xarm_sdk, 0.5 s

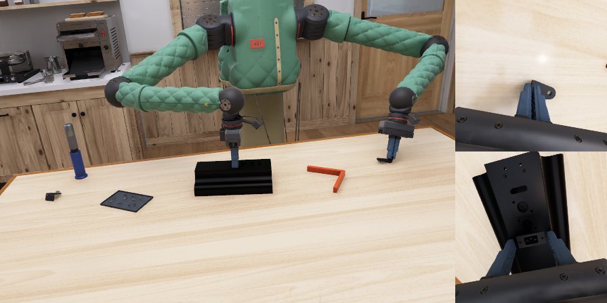R 724 -242 88, 0 -1 -100, 99 -17 0, 56. L 708 330 24, 31 -27 -91, -14 -96 24, 3. Base. Camera 1909 -367 635, -92 8 -39, 12 99 -8
right.set_servo_cartesian([723.9, -242.0, 88.4, 179.8, 0.3, 80.2])
right.set_gripper_position(432)
left.set_servo_cartesian([707.8, 330.2, 24.5, 165.3, -19.4, -3.1])
left.set_gripper_position(21)
base.move(0.0, 0.0, 0.0)

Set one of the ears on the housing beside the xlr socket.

right.set_servo_cartesian([713.5, -197.9, 135.0, 179.0, -5.7, 95.9])
left.set_servo_cartesian([704.2, 294.1, 71.0, 158.9, -17.6, -1.3])
left.set_gripper_position(2)
